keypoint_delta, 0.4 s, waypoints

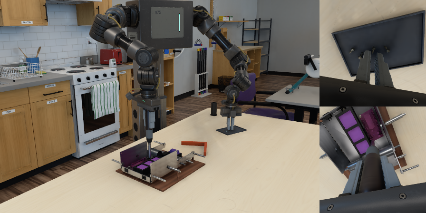R -52 407 1237, 0 100 0, -59 0 81, 30. L 399 577 1673, 0 100 0, 100 0 7, 9. Base. Camera 602, 0 26 97, 100 2 0

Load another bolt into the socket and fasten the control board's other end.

R502506500482500525517501477 L500512500491499499508499501 B500500500
